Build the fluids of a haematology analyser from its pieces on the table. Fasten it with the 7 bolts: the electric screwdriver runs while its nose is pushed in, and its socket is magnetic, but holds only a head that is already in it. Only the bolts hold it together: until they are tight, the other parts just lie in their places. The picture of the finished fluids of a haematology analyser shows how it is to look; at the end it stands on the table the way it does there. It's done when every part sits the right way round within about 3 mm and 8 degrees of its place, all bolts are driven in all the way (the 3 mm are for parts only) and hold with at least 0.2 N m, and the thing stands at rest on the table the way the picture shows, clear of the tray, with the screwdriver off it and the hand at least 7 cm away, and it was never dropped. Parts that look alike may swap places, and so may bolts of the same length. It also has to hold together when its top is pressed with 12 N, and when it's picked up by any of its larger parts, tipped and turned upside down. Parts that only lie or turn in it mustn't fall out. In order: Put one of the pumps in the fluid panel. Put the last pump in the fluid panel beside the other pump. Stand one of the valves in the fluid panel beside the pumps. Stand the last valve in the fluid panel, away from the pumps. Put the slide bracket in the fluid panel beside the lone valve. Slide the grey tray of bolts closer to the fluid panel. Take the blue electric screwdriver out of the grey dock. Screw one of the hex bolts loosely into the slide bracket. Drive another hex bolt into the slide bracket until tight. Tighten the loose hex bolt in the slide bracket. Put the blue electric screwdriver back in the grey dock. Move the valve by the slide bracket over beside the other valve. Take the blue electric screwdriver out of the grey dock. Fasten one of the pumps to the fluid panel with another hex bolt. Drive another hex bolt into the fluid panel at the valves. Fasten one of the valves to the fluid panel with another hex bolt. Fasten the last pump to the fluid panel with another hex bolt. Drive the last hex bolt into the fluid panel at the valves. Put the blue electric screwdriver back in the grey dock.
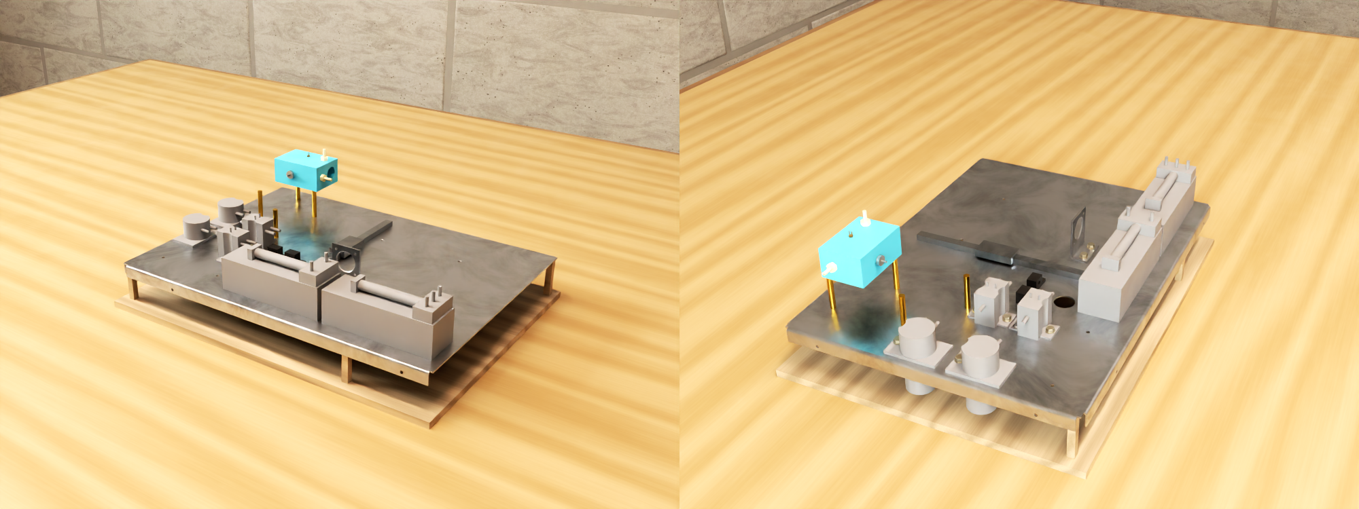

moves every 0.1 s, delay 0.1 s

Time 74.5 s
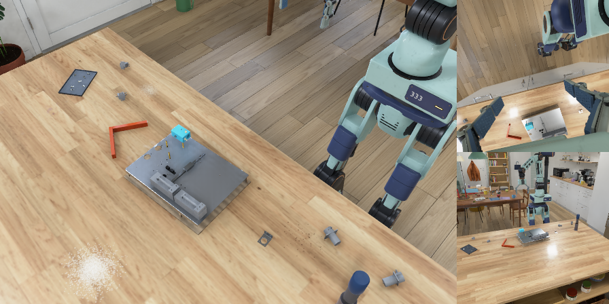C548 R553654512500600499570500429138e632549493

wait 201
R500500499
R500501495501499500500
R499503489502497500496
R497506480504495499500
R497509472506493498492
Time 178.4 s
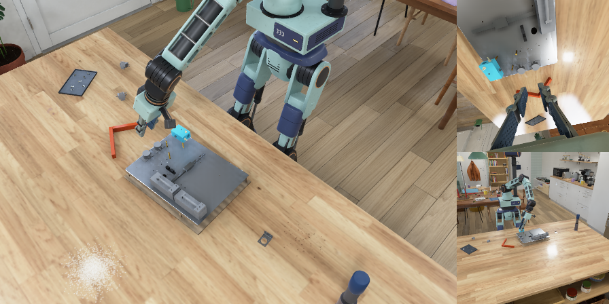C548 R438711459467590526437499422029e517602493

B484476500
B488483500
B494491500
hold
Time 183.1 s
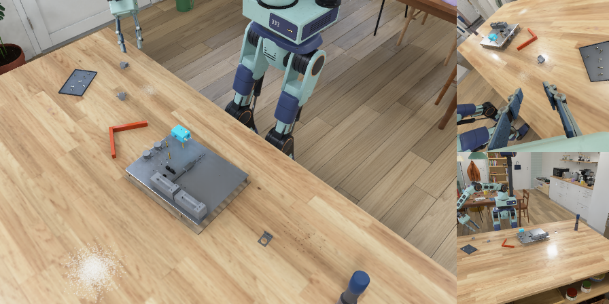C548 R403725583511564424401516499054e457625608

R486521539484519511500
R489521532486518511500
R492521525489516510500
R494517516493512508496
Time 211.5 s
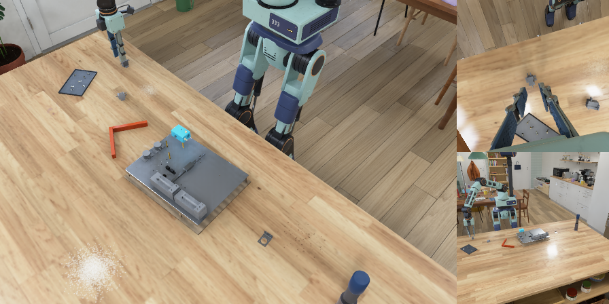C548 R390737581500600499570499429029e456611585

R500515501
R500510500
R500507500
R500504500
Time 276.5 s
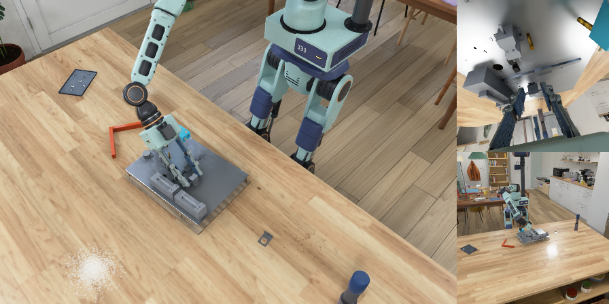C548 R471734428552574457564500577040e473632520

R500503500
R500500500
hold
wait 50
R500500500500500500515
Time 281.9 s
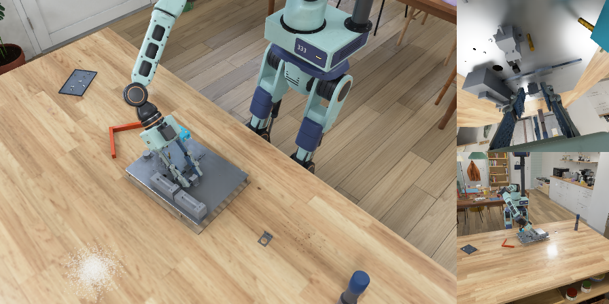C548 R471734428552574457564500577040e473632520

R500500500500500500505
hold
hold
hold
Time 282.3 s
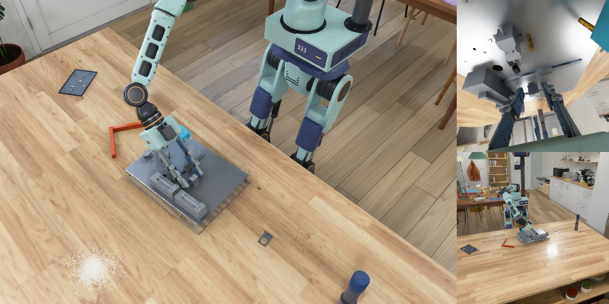C548 R471734428552574457564500577045e473632520

hold
hold
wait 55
R498498501
R497495502
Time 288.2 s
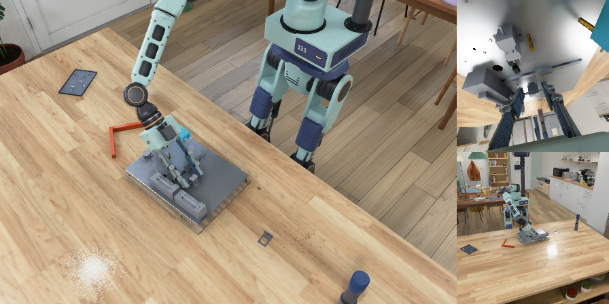C548 R471734428552574457564500577046e473632520

R493489505
R490484508
R490477509
R493471508
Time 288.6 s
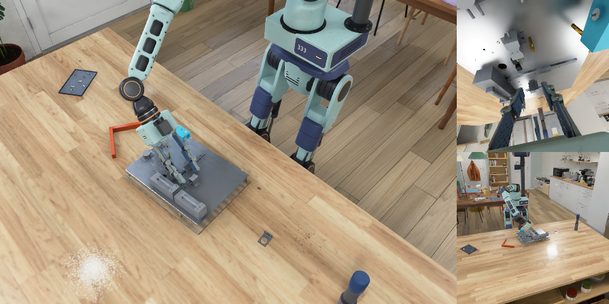C548 R468728431552574457564500577046e473627523

R496468506
R498471503500499500500
R500479501
R500487500
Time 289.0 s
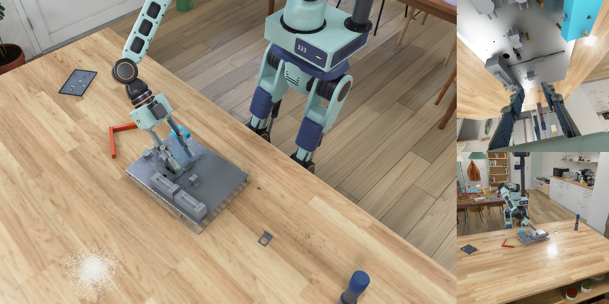C548 R466716433552574457564501577046e474619525

R500493500
hold
hold
hold
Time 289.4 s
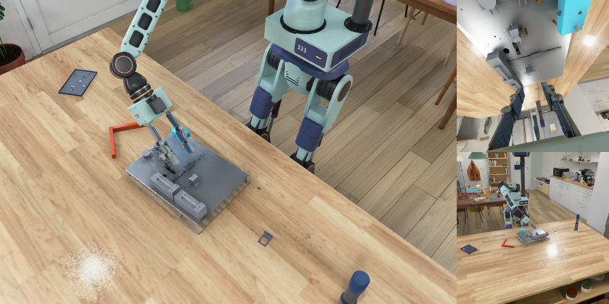C548 R466713433552574457563500577046e474618525

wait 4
B500502500
B500507500
B500515500
B500522500
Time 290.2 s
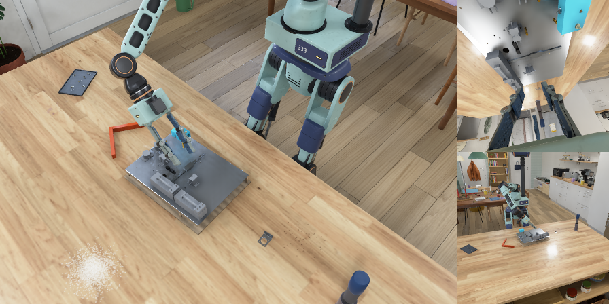C548 R467713432552574457563500577046e476618523

B500527500
B500530499
B500530499
B500528500
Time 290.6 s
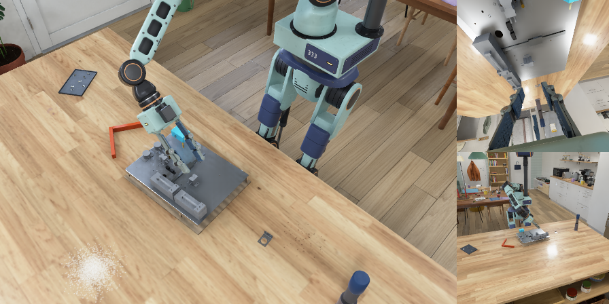C548 R476713423552574457564500577046e485618514

B500523500
B500516500
B500508500
hold
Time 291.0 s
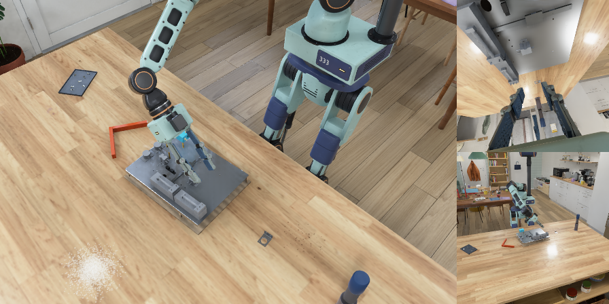C548 R482713417552574457563500577046e490618509

hold
hold
hold
hold
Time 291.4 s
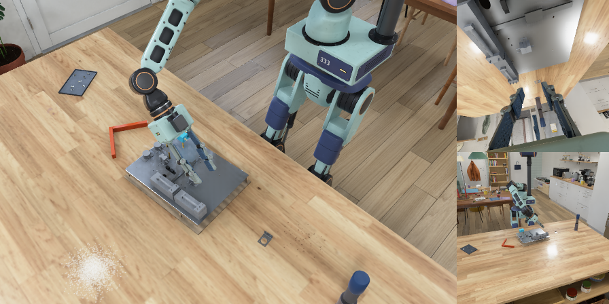C548 R482713417552574457564500577046e490618509

hold
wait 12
R501500499502501499500
R503499498504503498500
R505498497508505497500
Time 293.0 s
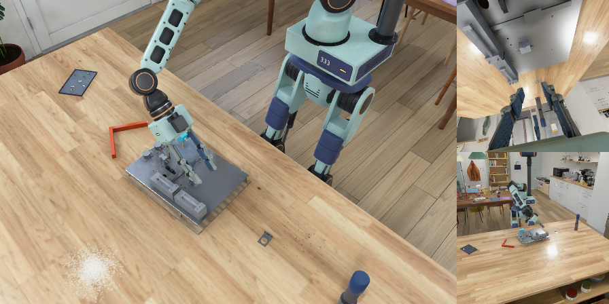C548 R483713416552574458565497576046e490617508

R508497495512508496503
R511497493516511495500
R514499492520514494500
R514500491522516494496
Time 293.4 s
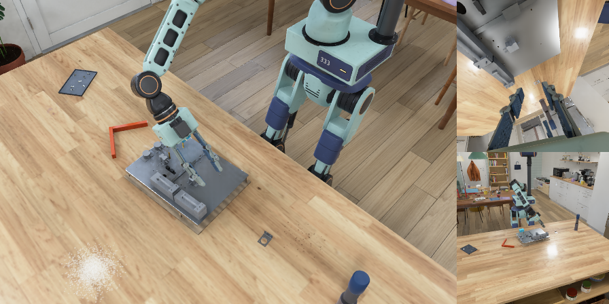C548 R487712414552579468575476561049e494613499

R516500491523517495500
R515500492522517497500
R515499492522517498500
R514500491522518500500
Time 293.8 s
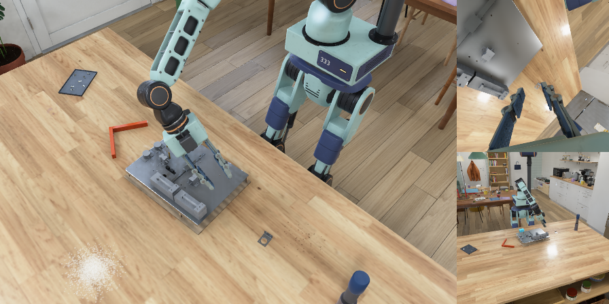C548 R494712410550585482585455528044e501609485

R514501490521519501500
R514502490521520503500
R514502491520520504503
R515503491519520505503
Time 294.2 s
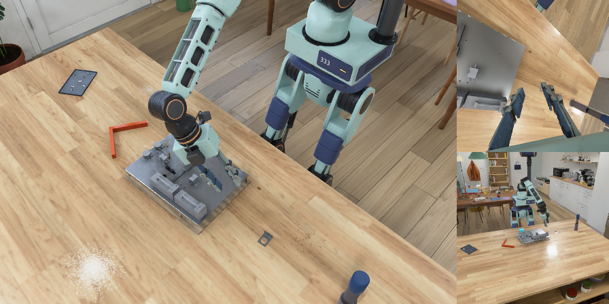C548 R500713406544590496589456487045e510606473

R514503491519521506496
R514503490518521507500
R515504490517521509500
R514504491515521510500
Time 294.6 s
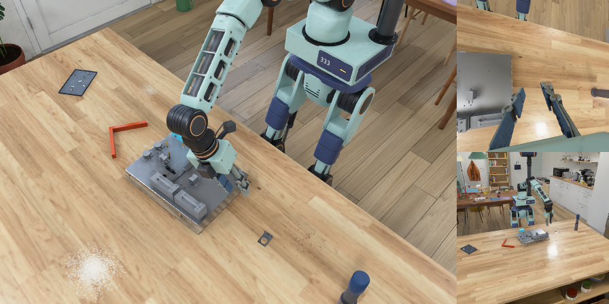C548 R507714402535593509582474450041e521607462

R514504490514522511500
R515505490514523512500
R515505491513522513500
R515505491510522514500
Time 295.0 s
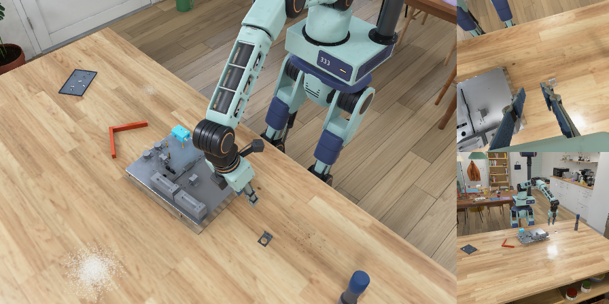C548 R513716398523596519562501422041e532608453

R515506490509522515503
R515506490508523516500
R515506490506523516494
R515505490504523517500
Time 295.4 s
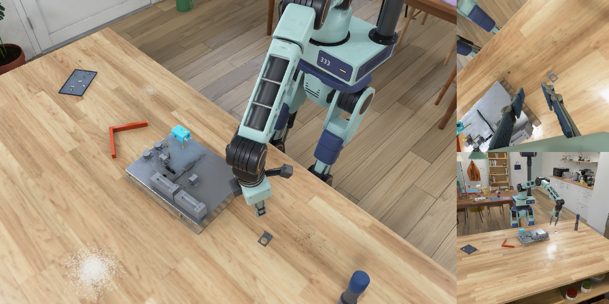C548 R520719394508596525530522407044e545609446

R515506490503523517500
R515508490502522517500
R515509490500522518500
R515508490498522518500
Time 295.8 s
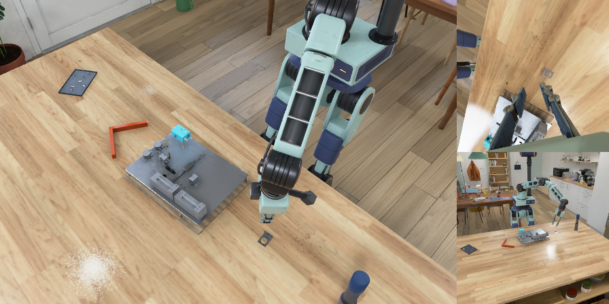C548 R526722390492596528490527404038e559612441

R514508490496522518500
R513509490495522518500
R513509491494520517500
R511509492493517514500
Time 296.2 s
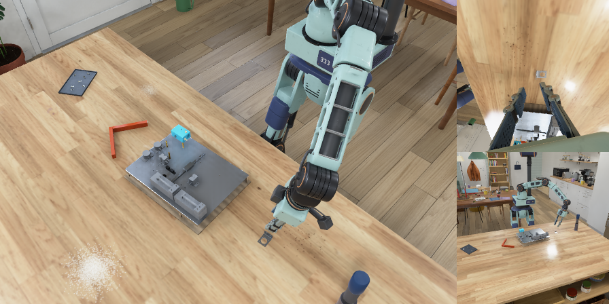C548 R532726386476593527454513412038e573616438

R509508494494514511500
R506506495496510508500
R505504497497505505500
R502502499498502502500
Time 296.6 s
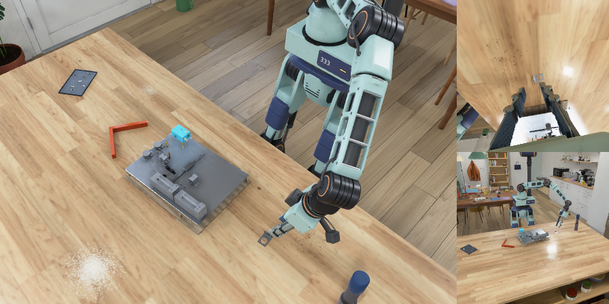C548 R535729383468591525440501420038e580620437

hold
hold
hold
hold
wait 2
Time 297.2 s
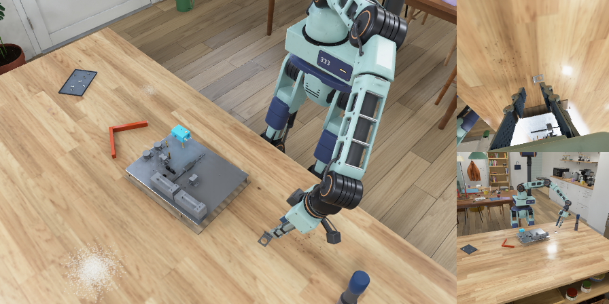C548 R535729384468592524439500421038e580619438

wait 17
R500500500500500500496
R499503501
R498507502500500500491
R497512502
R496515503500500500491
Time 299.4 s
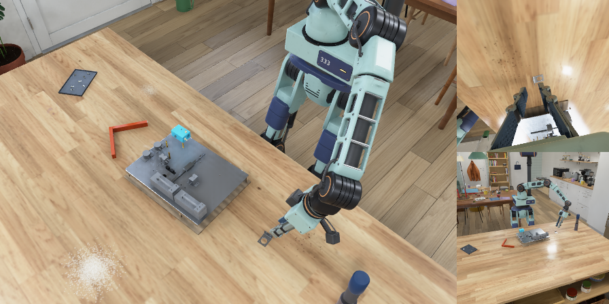C548 R534731384468592524439500421025e580621437

R495516503
R495516503500500501500
R495515504
R495514504500500500497
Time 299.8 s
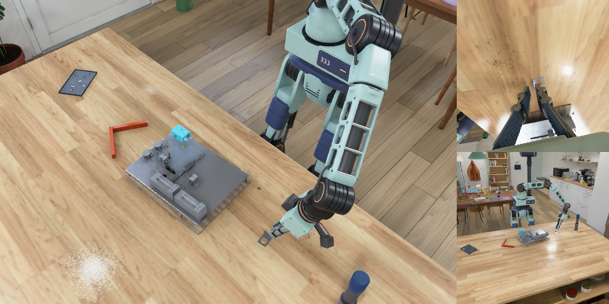C548 R532738385467591525439500421015e579625436

R496512503
R497511502
R497508502
R497506502
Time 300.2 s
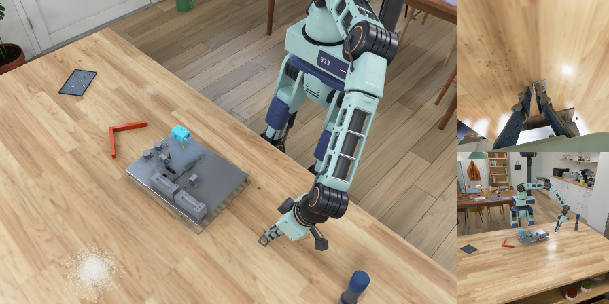C548 R531743387468591525439500421012e578628436

R499504501
hold
hold
R500500500500500500488
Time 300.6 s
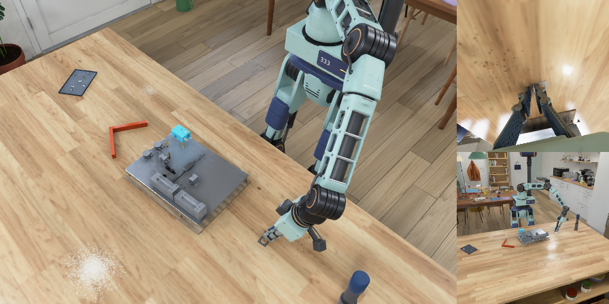C548 R530745387468591525439500421012e578629436

hold
hold
hold
hold
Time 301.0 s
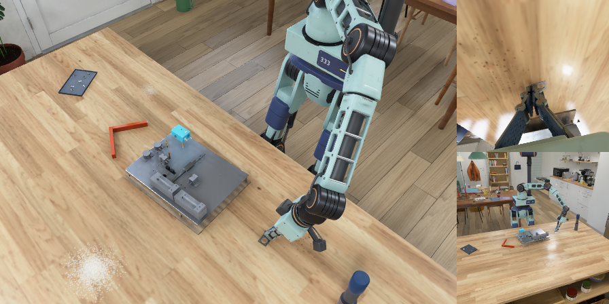C548 R530745387468591525439500421001e578629436

hold
hold
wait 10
R500499500
R500496500
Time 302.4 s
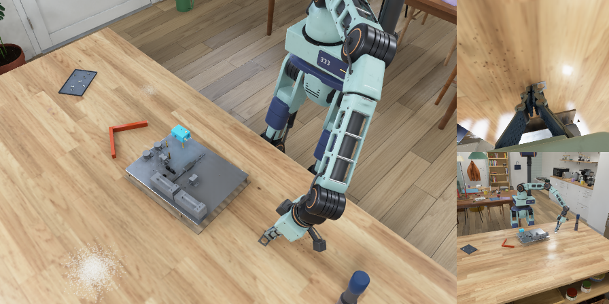C548 R530745387468591525439500421001e578629436

R500492500
R500485500
R500480500
R500479500
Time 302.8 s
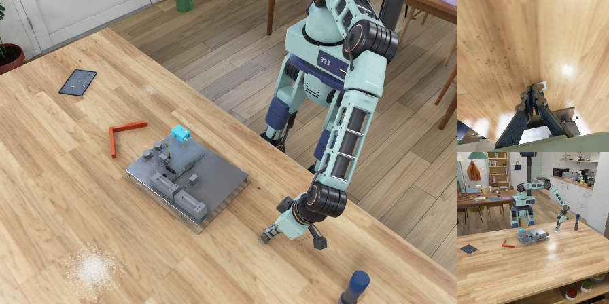C548 R530740387468591524439500421001e578624437

R500481500
R500486500
R500492500
R500497501
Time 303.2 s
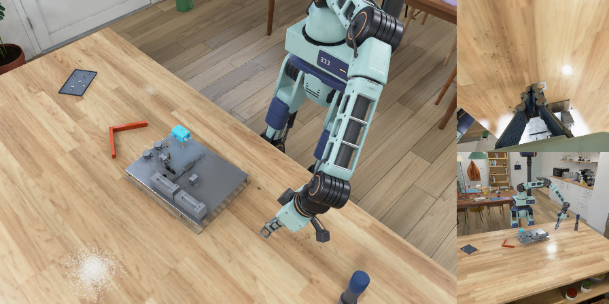C548 R530733387468591525439500421001e579619438

hold
hold
hold
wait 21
R500498500
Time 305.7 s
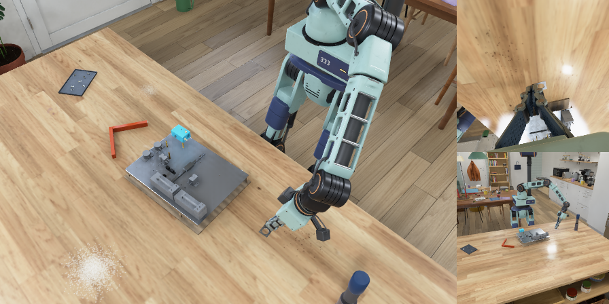C548 R530732387468591525439500421001e579619438

R500494499
R501488500501498500500
R501483500503495501500
R501485502507490501500
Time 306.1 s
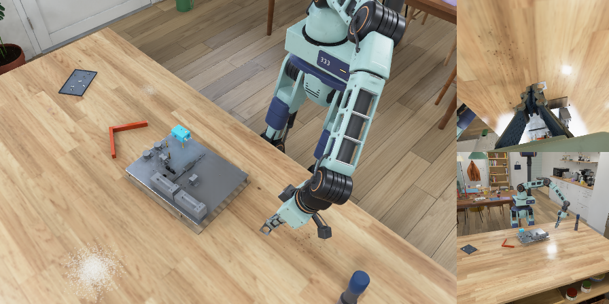C548 R530728387466591525442501418001e580616438

R502494503512483501500
R503502503516479501500
R504505503517477501500
R504504503517476501500
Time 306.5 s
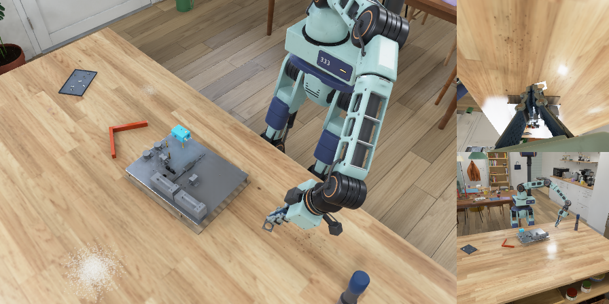C548 R532727388457584532468519407001e582621437

R504503504518476500500
R504503504518477500500
R504504503518477500500
R505504503518477499500
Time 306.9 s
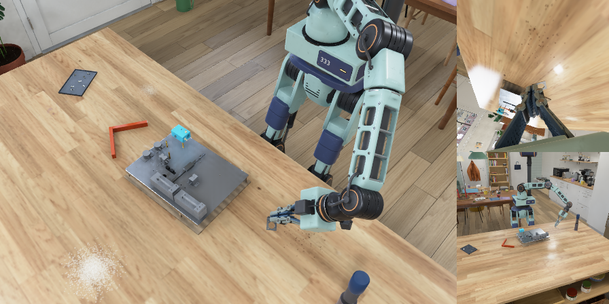C548 R533728390444575536502544410001e587628437

R504503503518478499500
R503504503519478499500
R504504503520478500500
R504504503520478500500
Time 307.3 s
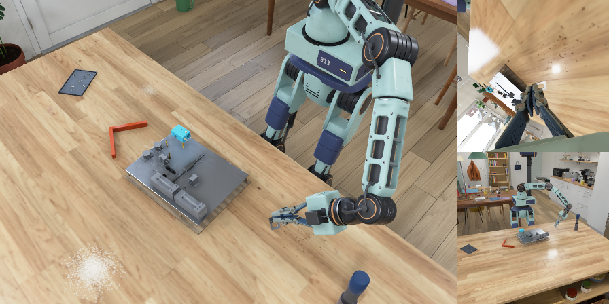C548 R535730391433565535530567432001e591633437

R504503502519479499500
R504503502519479499500
R503504503520479499500
R504504503521479500500
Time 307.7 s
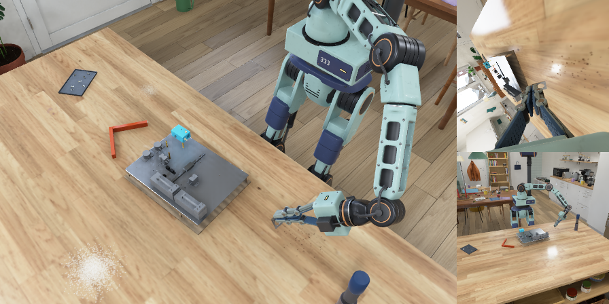C548 R536731393423556530548582468001e597635438

R504504502520480500500
R504504502520480499500
R504504503521480499500
R505503503521480500500
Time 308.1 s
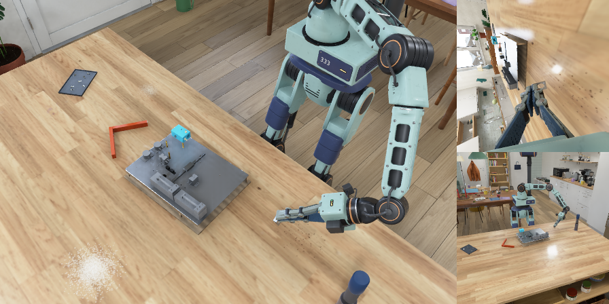C548 R538733394415549521552585511001e602635439

R505503502520480501500
R505503502520480501500
R504504502521480501500
R504504502521480501500
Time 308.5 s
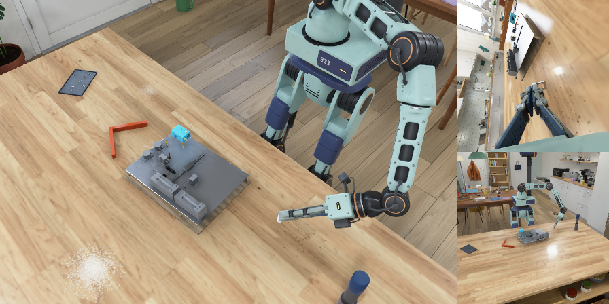C548 R540735395410543508541576551001e608634441

R504504503522480502500
R505503503521481502500
R505504502520480502500
R505504502520480503500
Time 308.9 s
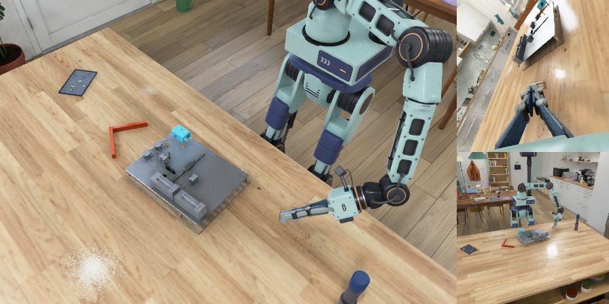C548 R542736396409540493518555581001e613632443

R504504503521480504500
R504503502521480504500
R505503502520480504500
R505503502519480504500
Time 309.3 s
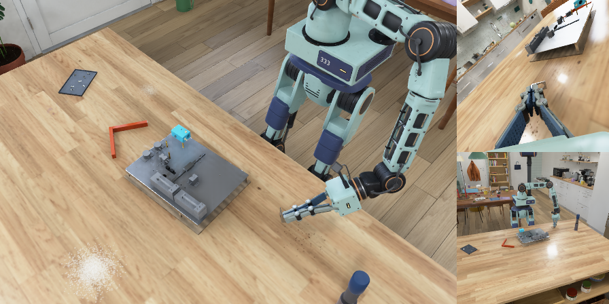C548 R544738397411539477487527595001e618630446

R504504502518481504500
R503505502516483504500
R503508501512488504500
R502510501507492502500
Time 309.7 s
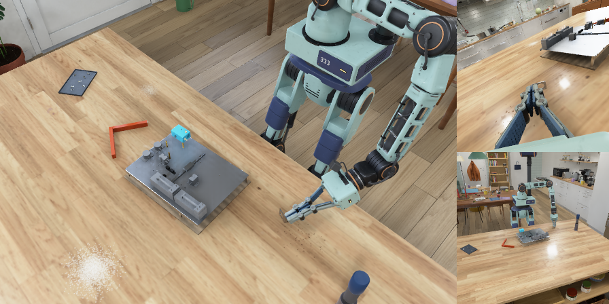C548 R545740398416541465462503593001e622630449

R501510500
R500507500501499500500
R500504500
hold
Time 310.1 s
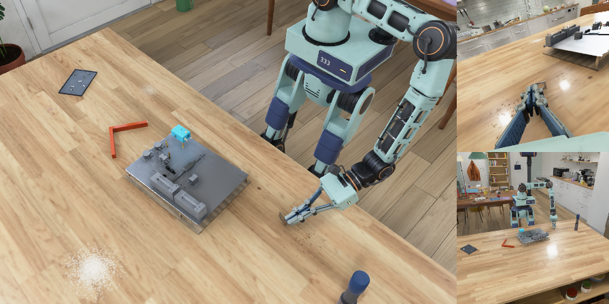C548 R545743398417541463459500591001e623632448

hold
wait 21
R500501500
R500502500
R500503500
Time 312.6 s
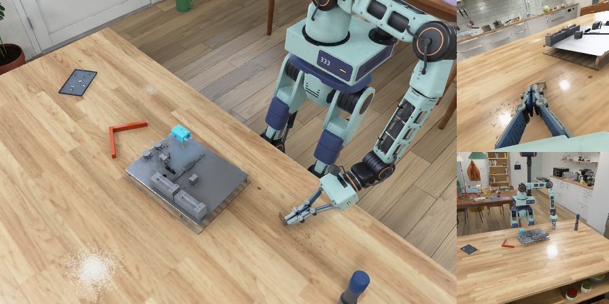C548 R545744398417542463459500591001e623633448

R500503500
R500503500
R500503500
R500503500
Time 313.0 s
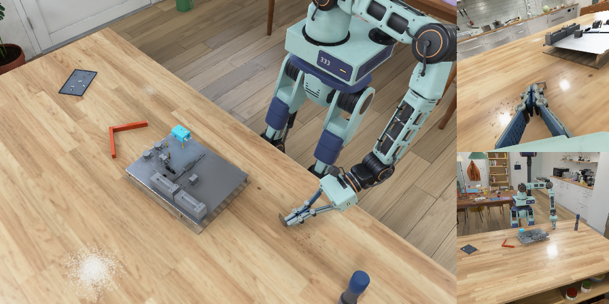C548 R545745398417541463459500591001e623634448

R500500500
hold
hold
hold
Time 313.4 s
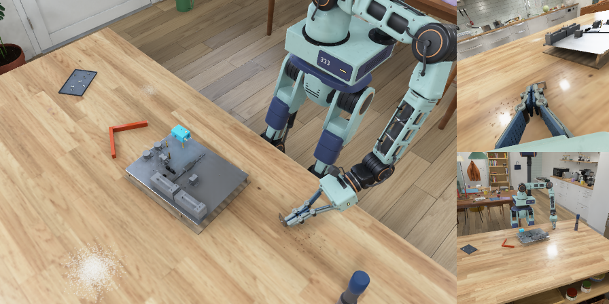C548 R545745398417542463459500591001e623634448

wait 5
R500500500500500500514
R500500500500500500508
hold
hold
